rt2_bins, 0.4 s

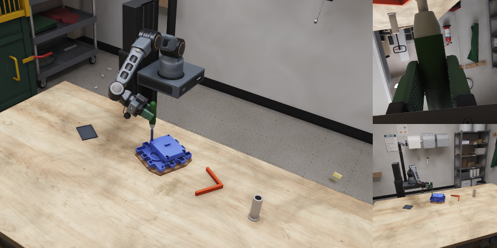R 301 -543 966, 88 23 -42, -25 97 0, 30. Base. Camera 1179 -1848 1964, -39 74 -55, 85 51 8

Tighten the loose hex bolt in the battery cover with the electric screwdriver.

0 128 128 125 128 128 128 254 128 128 128
